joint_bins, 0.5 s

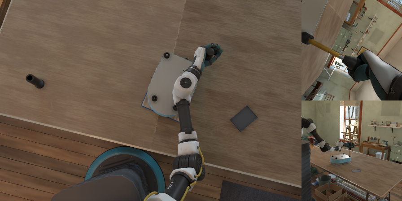R joints 10 31 69 -54 -41 8, 492 -623 244, 0 -98 -20, 100 0 0, 0, tips 16 43 122, 21 50 125, 5 45 122, -13 47 121, -27 60 109. Torso joints 444. Base. Camera 191 -241 1259, 18 -6 -98, -28 -96 0

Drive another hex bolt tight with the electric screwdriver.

128 128 127 127 128 129 0 128 128 128 128 128 128 128 128 128 128 128 128 129 128 128 128 128 128 128
